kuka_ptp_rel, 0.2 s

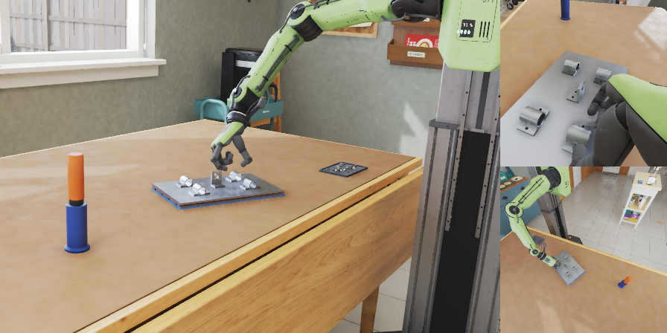R joints -53 74 72 25 109, 264 -549 42, 8 44 -89, 92 -37 -10, 29, tips 16 17 107, 16 77 107, 6 44 74, -10 40 66. Torso joints 745. Base. Camera 1575 343 466, -81 -52 -25, -55 83 5

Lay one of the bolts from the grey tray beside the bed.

PTP_REL {A1 -0.07, A2 0.25, A3 -0.10, A4 0.15, A5 0.23}
GRIP(29.0)
SET_torso({t1 14.9})
